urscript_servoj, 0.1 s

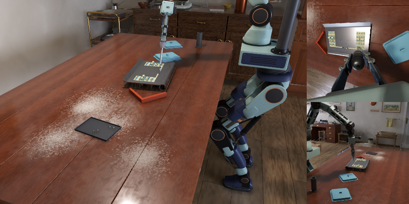R joints 9 25 15 102 14 52 -27, 514 106 186, 2 29 -96, 39 -88 -26, 36. Torso joints 305. Base. Camera 100 1425 554, 29 -82 -49, -94 -34 0
servoj([0.1553, 0.4310, 0.2543, 1.7874, 0.2504, 0.9087, -0.4699])
rq_move(189)
set_torso([0.305])
set_base([0.000, 0.000, 0.0000])

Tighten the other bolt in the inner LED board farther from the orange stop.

servoj([0.1563, 0.4324, 0.2539, 1.7826, 0.2504, 0.9124, -0.4708])
rq_move(255)
